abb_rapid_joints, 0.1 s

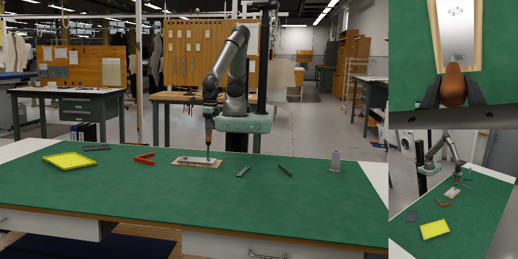R joints -16 34 -28 107 21 44 -113, 535 -53 169, 1 -1 -100, -100 0 -1, 34. Torso joints 541. Base. Camera 2296 301 532, -95 -23 -20, -24 97 1
MoveAbsJ [-15.7,34.3,-27.6,107.0,21.2,43.6,-113.3], vmax, fine, tool0;
g_MoveTo 34.3;
Set_torso [541.2];
Set_base [0.0,0.0,0.0];

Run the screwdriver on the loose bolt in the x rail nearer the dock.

MoveAbsJ [-15.2,34.8,-27.0,107.1,21.8,43.2,-113.8], vmax, fine, tool0;
g_MoveTo 0.4;
